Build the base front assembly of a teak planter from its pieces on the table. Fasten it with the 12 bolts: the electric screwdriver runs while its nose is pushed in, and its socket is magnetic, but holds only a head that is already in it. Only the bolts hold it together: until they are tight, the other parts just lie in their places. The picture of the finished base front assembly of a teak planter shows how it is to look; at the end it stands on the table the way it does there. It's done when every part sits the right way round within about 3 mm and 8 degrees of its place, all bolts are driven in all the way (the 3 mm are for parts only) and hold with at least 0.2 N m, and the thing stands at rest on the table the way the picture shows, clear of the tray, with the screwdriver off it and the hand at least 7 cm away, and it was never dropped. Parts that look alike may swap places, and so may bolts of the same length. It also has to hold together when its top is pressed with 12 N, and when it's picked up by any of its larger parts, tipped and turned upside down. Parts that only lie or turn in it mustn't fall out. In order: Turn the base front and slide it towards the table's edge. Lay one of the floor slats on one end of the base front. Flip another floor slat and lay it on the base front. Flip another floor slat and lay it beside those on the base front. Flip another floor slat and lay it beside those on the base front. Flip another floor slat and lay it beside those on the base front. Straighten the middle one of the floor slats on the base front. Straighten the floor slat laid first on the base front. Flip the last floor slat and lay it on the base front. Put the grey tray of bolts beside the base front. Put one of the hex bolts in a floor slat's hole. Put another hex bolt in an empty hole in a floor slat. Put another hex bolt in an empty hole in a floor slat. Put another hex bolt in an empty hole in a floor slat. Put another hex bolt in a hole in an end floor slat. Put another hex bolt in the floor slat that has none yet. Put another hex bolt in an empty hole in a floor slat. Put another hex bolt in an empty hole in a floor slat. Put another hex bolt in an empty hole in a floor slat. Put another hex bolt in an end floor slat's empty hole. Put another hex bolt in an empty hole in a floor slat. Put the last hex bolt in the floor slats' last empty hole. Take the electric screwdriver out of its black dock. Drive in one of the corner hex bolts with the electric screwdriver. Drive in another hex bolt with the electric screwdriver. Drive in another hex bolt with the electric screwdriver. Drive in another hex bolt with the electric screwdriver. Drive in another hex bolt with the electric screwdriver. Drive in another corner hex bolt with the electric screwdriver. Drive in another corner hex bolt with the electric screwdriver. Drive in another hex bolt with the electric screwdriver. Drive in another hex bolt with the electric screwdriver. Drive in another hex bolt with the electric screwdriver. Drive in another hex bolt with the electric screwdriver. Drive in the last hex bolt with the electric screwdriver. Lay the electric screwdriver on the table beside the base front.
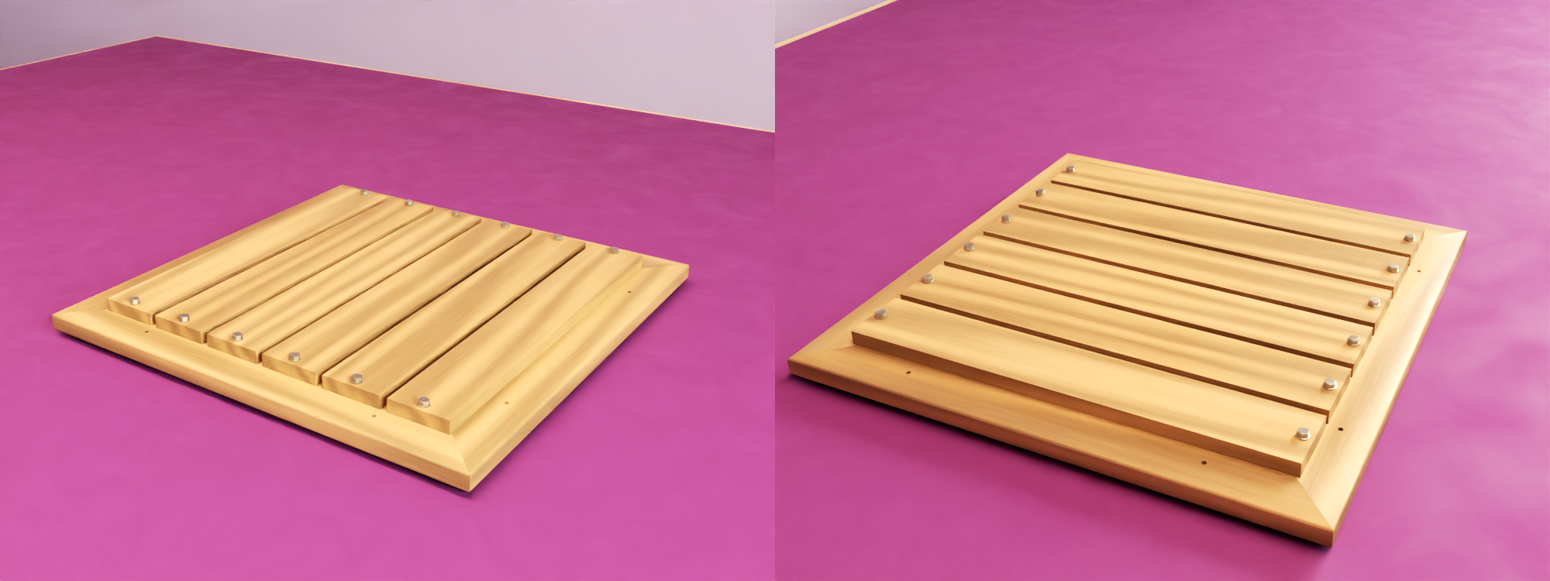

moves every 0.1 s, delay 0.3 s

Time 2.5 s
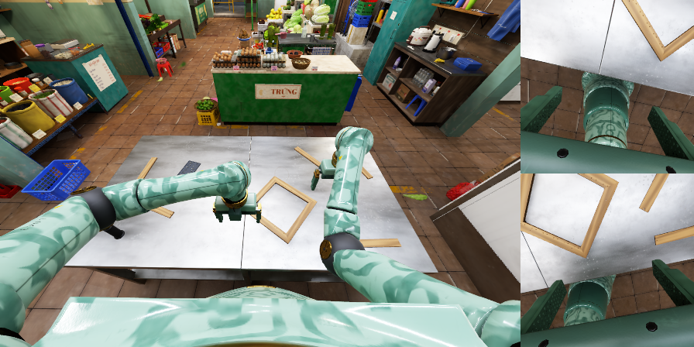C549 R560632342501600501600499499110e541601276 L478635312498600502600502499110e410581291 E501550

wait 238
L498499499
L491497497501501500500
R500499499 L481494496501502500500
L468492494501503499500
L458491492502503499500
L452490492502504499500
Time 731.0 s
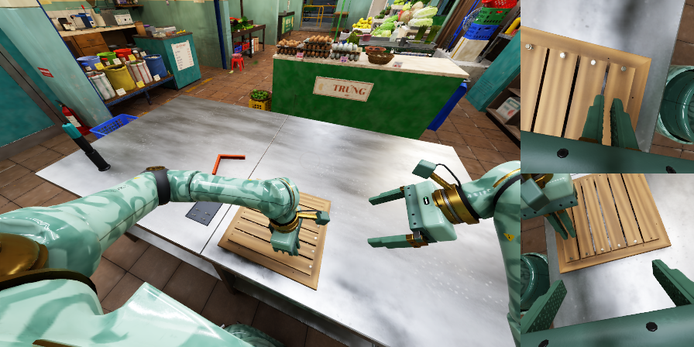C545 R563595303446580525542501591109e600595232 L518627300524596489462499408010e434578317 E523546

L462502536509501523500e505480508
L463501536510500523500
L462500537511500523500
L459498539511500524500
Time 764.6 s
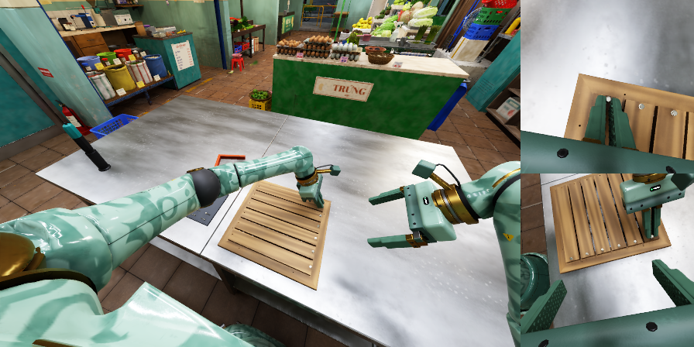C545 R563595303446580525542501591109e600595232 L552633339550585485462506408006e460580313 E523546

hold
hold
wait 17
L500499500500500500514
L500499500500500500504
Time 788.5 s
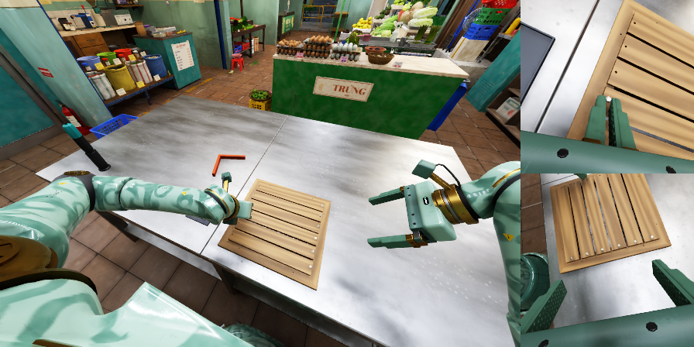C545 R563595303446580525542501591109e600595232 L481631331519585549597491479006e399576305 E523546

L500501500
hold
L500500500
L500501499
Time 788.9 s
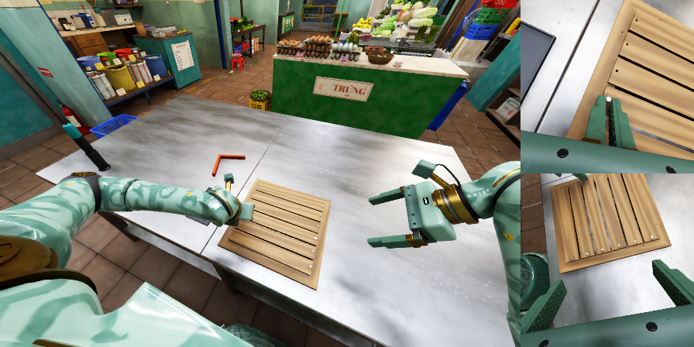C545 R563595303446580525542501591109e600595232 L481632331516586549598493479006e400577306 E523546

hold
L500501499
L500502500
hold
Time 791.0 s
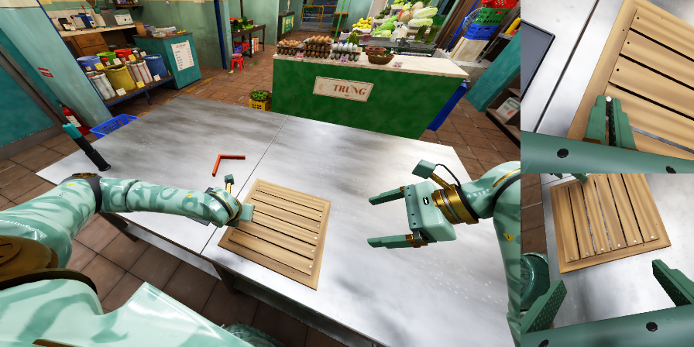C545 R563595303446580525542501591109e600595232 L481633331516586549598493479006e400577305 E523546

hold
hold
hold
hold
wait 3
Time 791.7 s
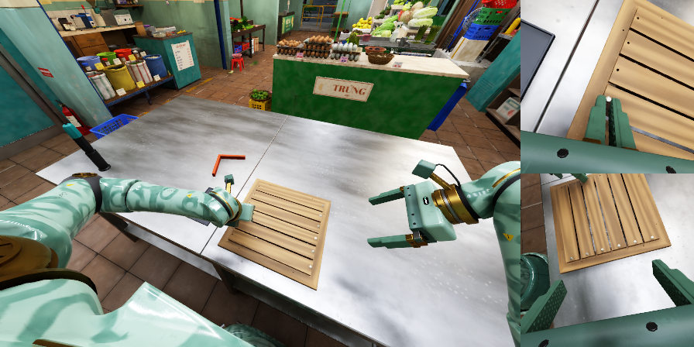C545 R563595303446580525542501591109e600595232 L481633331516586549598493479006e400577305 E523546

hold
hold
hold
hold
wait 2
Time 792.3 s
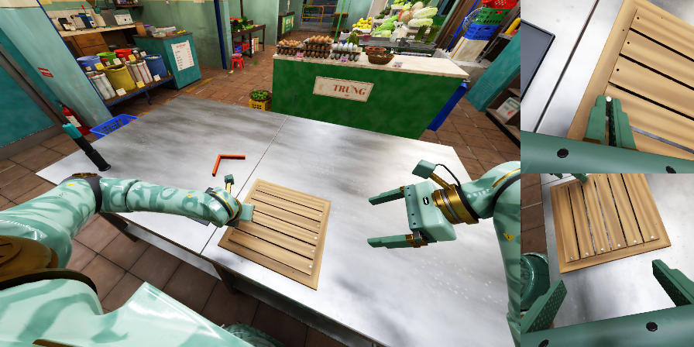C545 R563595303446580525542501591109e600595232 L481633331516586549598493479006e400577305 E523546

hold
hold
hold
hold
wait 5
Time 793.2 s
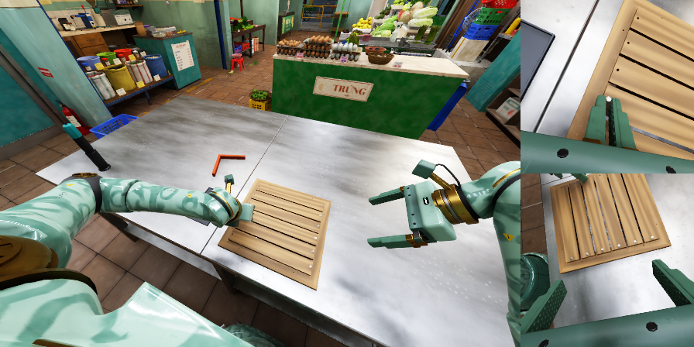C545 R563595303446580525542501591109e600595232 L481633331516586549598493479006e400577305 E523546

hold
hold
hold
hold
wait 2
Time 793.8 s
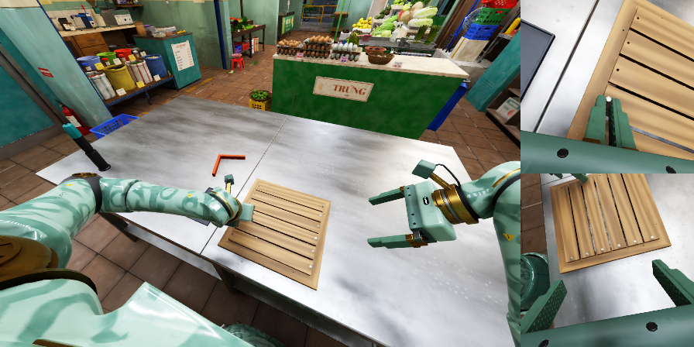C545 R563595303446580525542501591109e600595232 L481633331516586549598493479006e400577305 E523546

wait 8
L500500499501500500515
L500500499501500500504
hold
L500497500
L500493500
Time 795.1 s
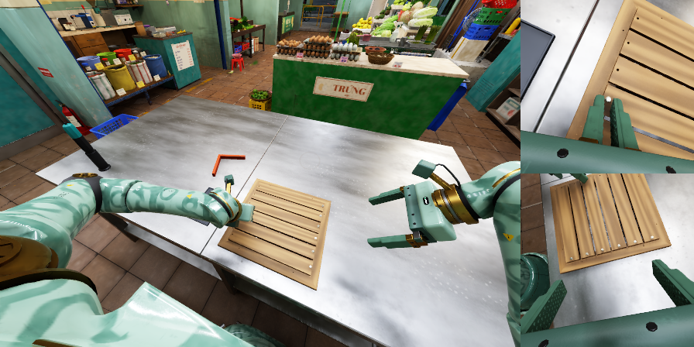C545 R563595303446580525542501591109e600595232 L481633331516585549598493479010e400577305 E523546

L499488500
L498485500499499499500e497490504
L494486502495496495500
L487489503491493490500
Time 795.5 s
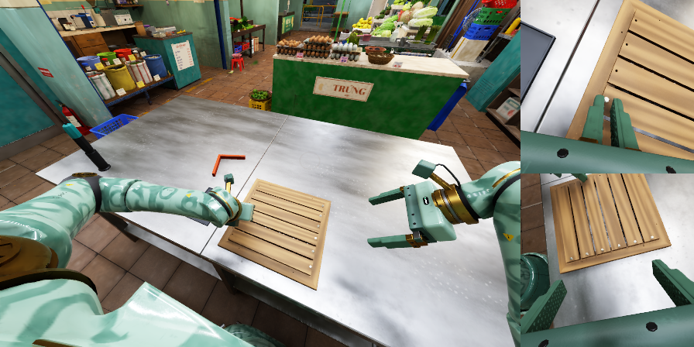C545 R563595303446580525542501591109e600595232 L480631331516585549598494479010e400576306 E523546

L477495504485489485500
L469499505479484481500
L466501507477482480500
L467501507477483481500
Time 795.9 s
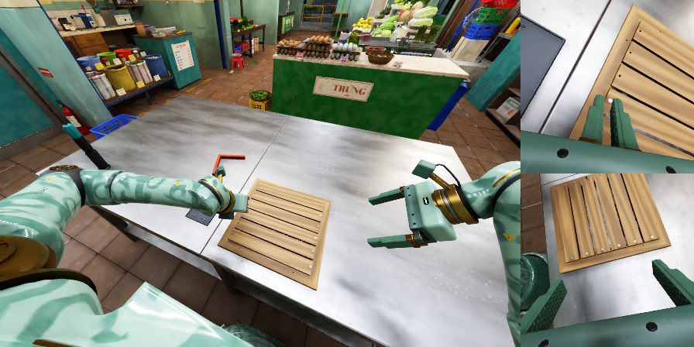C545 R563595303445580525542501591109e600595232 L475627332524588540597478490010e391568303 E523546

L466501507475483482500
L465501508472482483500
L466501509472482485500
L466501509472483488500
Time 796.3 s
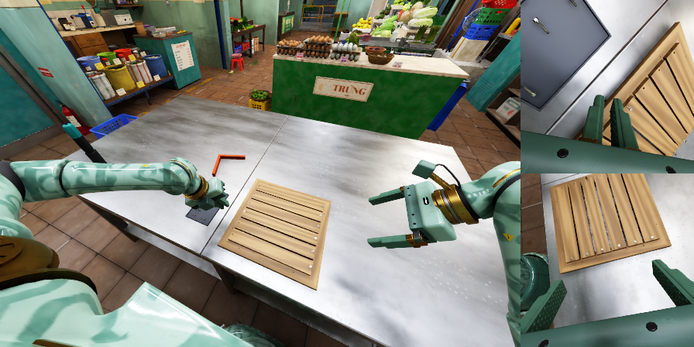C545 R563595303445580525542501591109e600595232 L461628334541589517586456526010e377555293 E523546

L466501507470484490500
L466501506467485490500
L467501506466486492500
L468500506467487494500
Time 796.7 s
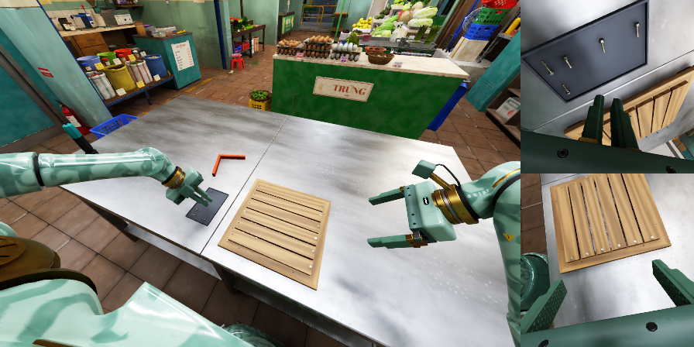C545 R563595303446580525542501591109e600595232 L446629337556582493565461565010e374551290 E523546

L474503506472490496500
L481507504479493498500e515530507
L488510501487496499500
L494511498494498500500
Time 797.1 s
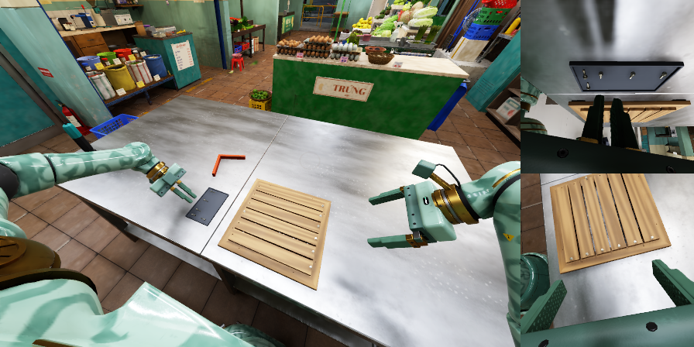C545 R563595303446580525542501591109e600595232 L433630339568567470548490587010e379557294 E523546

L500505499498499500500
hold
L500500499
hold
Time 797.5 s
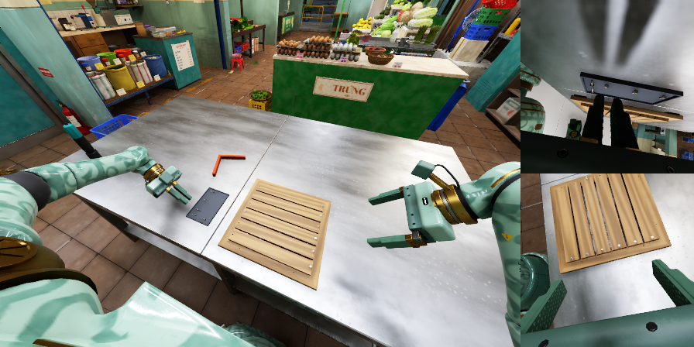C545 R563595303446580525542501591109e600595232 L429633339570562465545500590010e382565295 E523546

hold
hold
hold
hold
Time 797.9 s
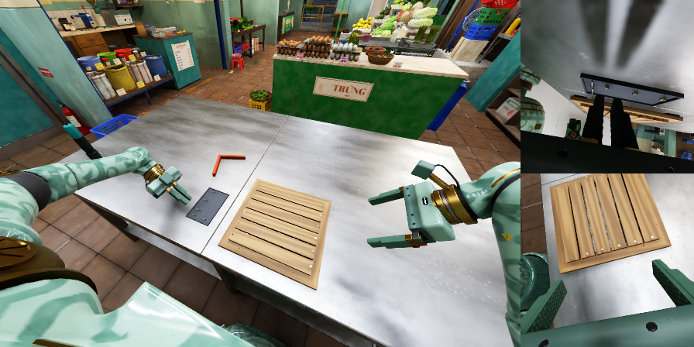C545 R563595303446580525542501591109e600595232 L429634339570562465544500590010e382565295 E523546

hold
hold
hold
hold
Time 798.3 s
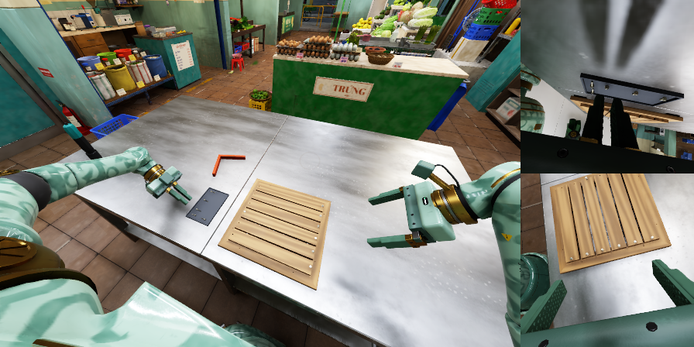C545 R563595303446580525542501591109e600595232 L429634339570563465544500590010e382565295 E523546

hold
hold
hold
hold
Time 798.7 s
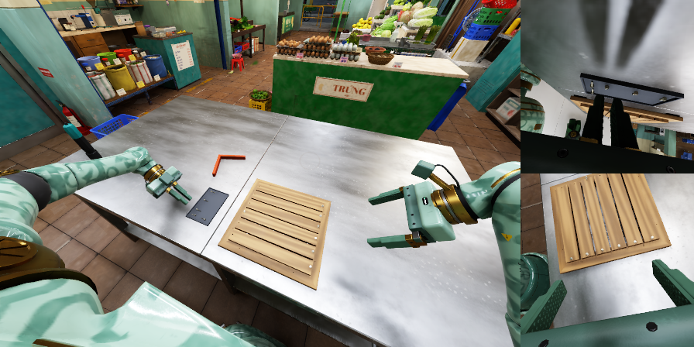C545 R563595303446580525542501591109e600595232 L429634339570563465544500590010e382565295 E523546

hold
hold
hold
hold
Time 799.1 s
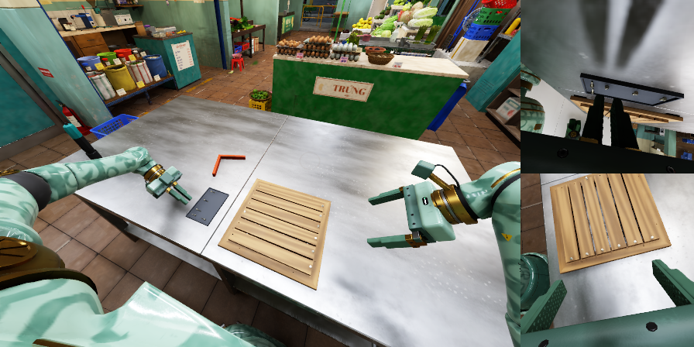C545 R563595303446580525542501591109e600595232 L429634339570563465544500590010e382565295 E523546

hold
hold
hold
hold
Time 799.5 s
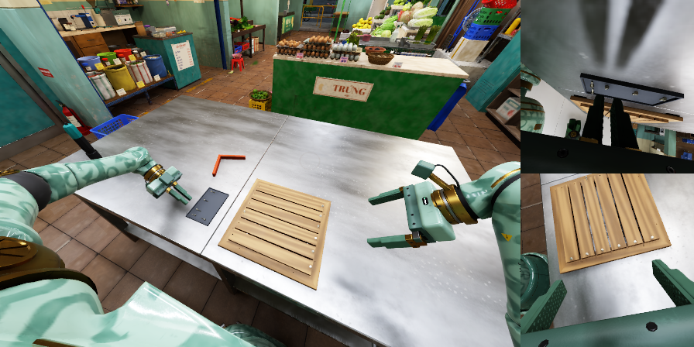C545 R563595303446580525542501591109e600595232 L429634339570563465544500590010e382565295 E523546

hold
hold
hold
hold
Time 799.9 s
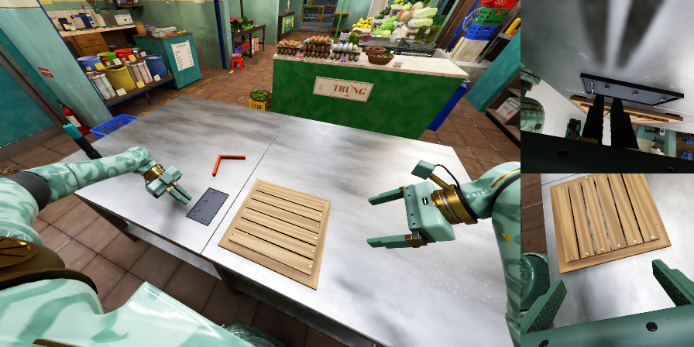C545 R563595303446580525542501591109e600595232 L429634339570563465544500590010e382565295 E523546

hold
hold
hold
hold
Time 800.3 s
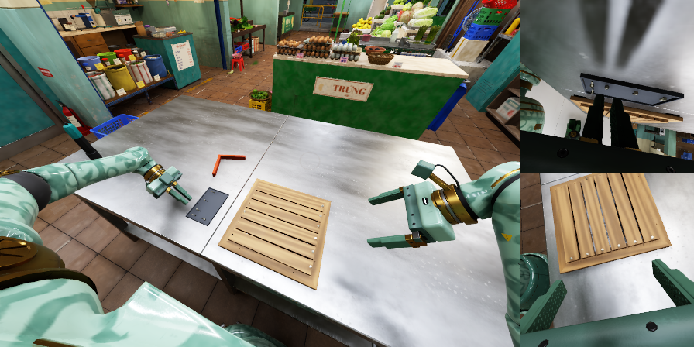C545 R563595303446580525542501591109e600595232 L429634339570562465544500590010e382565295 E523546

hold
hold
hold
hold
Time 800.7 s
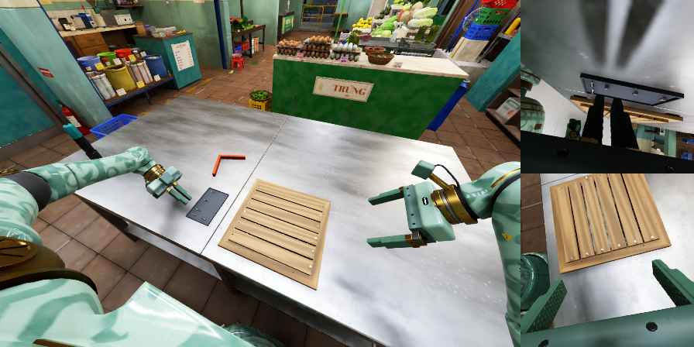C545 R563595303446580525542501591109e600595232 L429634339570562465544500590010e382565295 E523546

hold
hold
hold
hold
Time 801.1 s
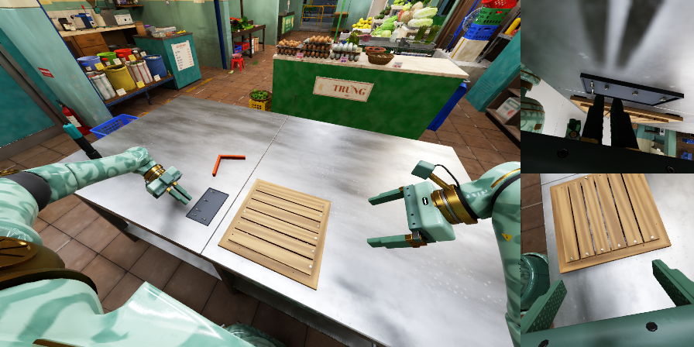C545 R563595303446580525542501591109e600595232 L429634339570563465544500590010e382565295 E523546

hold
hold
hold
hold
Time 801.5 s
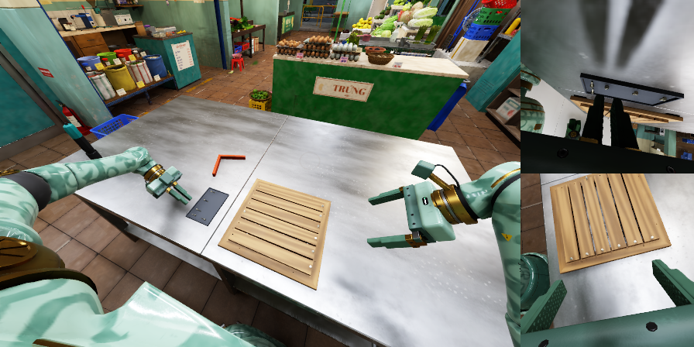C545 R563595303446580525542501591109e600595232 L429634339570563465544500590010e382565295 E523546

hold
hold
hold
hold
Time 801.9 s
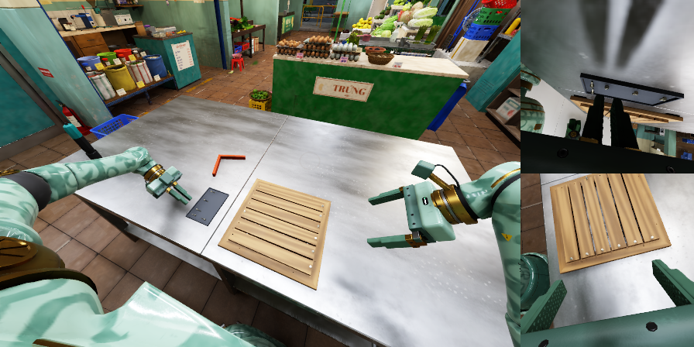C545 R563595303446580525542501591109e600595232 L429634339570562465544500590010e382565295 E523546

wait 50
L502502498
L505504496500499500500
L509508494500498501500
L513511493500497501500
L514511493
L513508495500498500500
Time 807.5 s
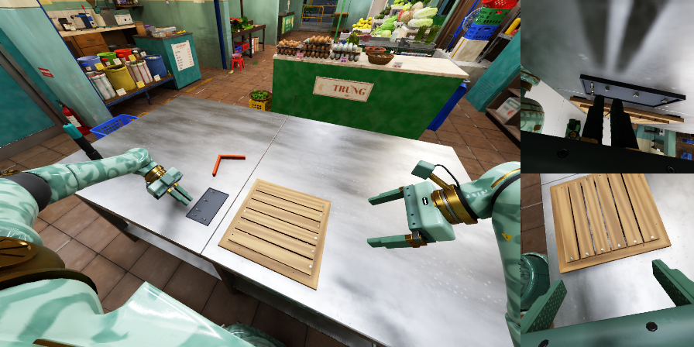C545 R563595303446580525542501591109e600595232 L431635338570563466543500590010e382565294 E523546

L509505497
L505503498
L502501498
hold
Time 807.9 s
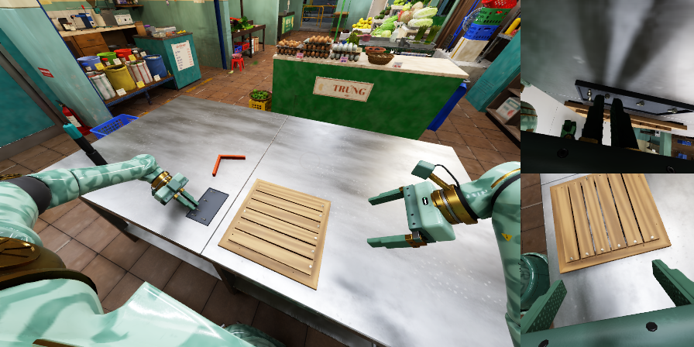C545 R563595303446580525542501591109e600595232 L437639336571563468540501591010e382567294 E523546

hold
L500500500500500500490
hold
hold
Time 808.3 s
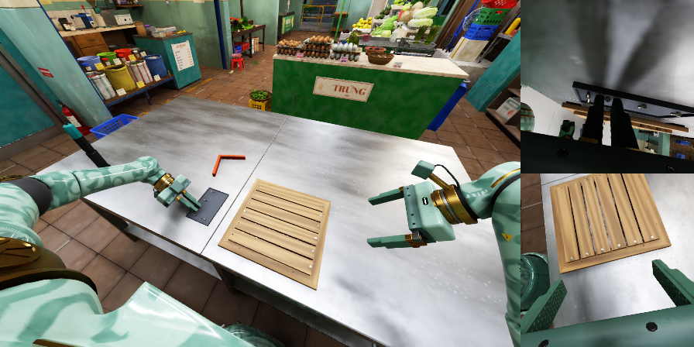C545 R563595303446580525542501591109e600595232 L437640335571563468540501592010e382567294 E523546

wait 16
L500498499
L500493499
L500487499502500500500
L502482499503501500500
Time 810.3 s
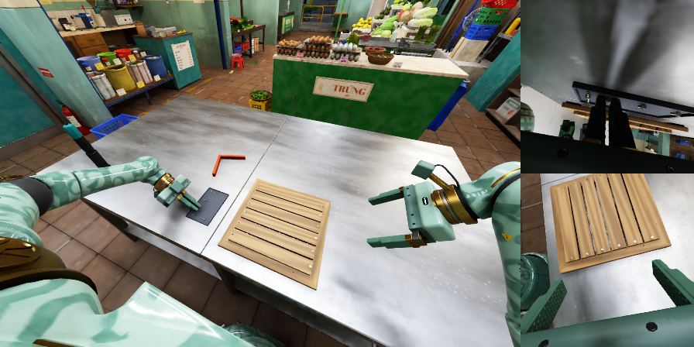C545 R563595303446580525542501591109e600595232 L437640335571563468540501592006e382567294 E523546

L508483500509503501500
L517487502518507502500
L525492502525510503500
L531495502530512504500
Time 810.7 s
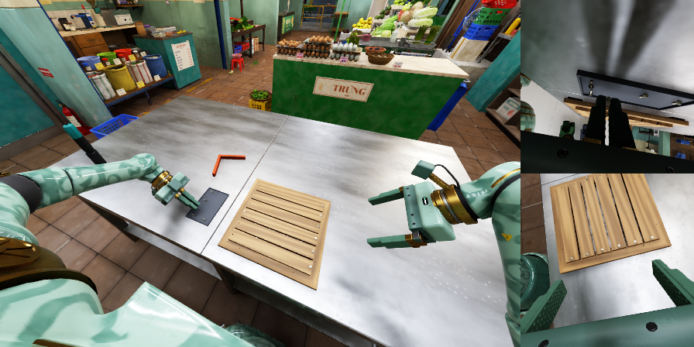C545 R563595303446580525542501591109e600595232 L438634335570565470541498591006e379562292 E523546

L533497502532514505500
L531498502532514506500
L530498503531515508500
L531496502531516511500
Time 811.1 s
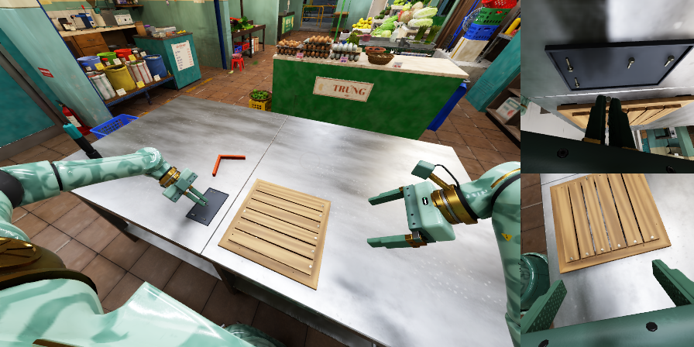C545 R563595303446580525542501591109e600595232 L449632337562577486556468577006e377559291 E523546

L532495502530517513500
L531495502528517514500
L530495503526517516500e521527513
L531493503526518518500
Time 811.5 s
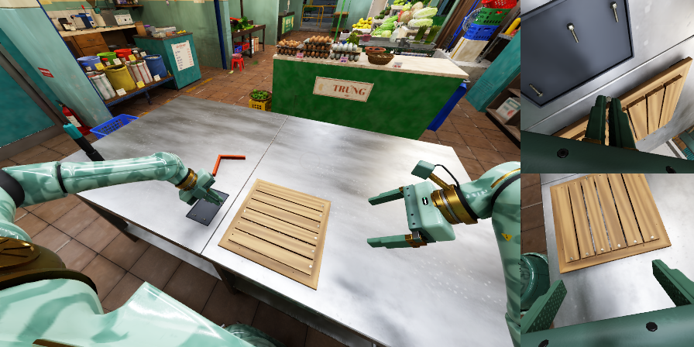C545 R563595303446580525542501591109e600595232 L460631338552585507573451547006e378560292 E523546

L531493503525517519500
L529495503523516520500
L522500503518513517500
L514507501512509511500
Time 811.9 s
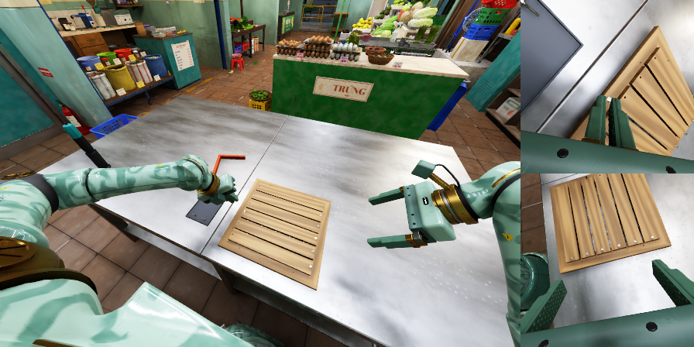C545 R563595303446580525542501591109e600595232 L476627340535588533593463501006e390573300 E523546

L507511500506505505500
L502511500
L500508499500500501500
L499504499
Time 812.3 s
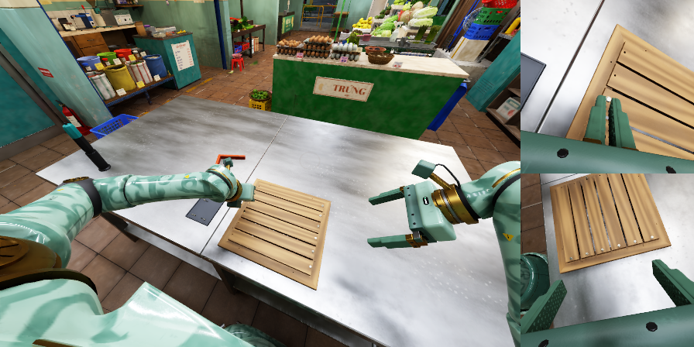C545 R563595303446580525542501591109e600595232 L484628342524585547597484479006e400580303 E523546

hold
hold
hold
hold
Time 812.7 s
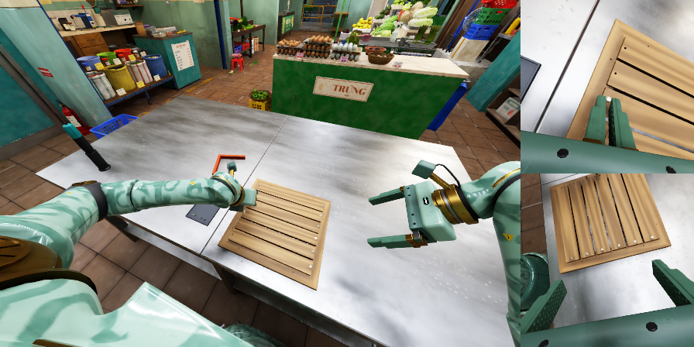C545 R563595303446580525542501591109e600595232 L484631342523585548597486479006e401581303 E523546

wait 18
L500500499500500501500
L500501499501500503500
L501501498501500504500
L501501498501500504500
L501501498501500503500
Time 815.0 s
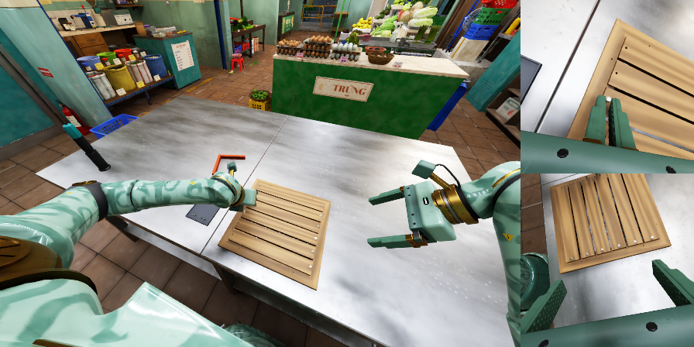C545 R563595303446580525542501591109e600595232 L484631342521585548597488479006e401581303 E523546

L500501499501500502500
L500501500
L500501500
L500501499
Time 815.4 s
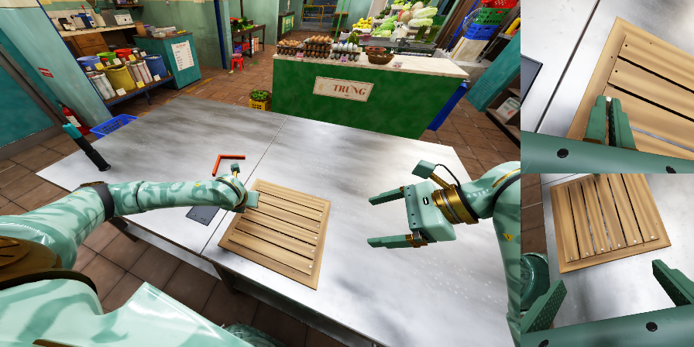C545 R563595303446580525542501591109e600595232 L485631341517585549597493479006e404583304 E523546

L500501499
L500501499
L500501499
L500502500
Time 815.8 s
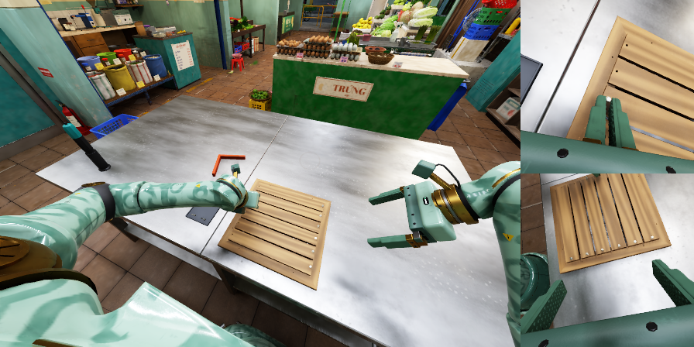C545 R563595303446580525542501591109e600595232 L485632341517585549597493479006e404583304 E523546

L499502501
hold
L500500500
L500500500
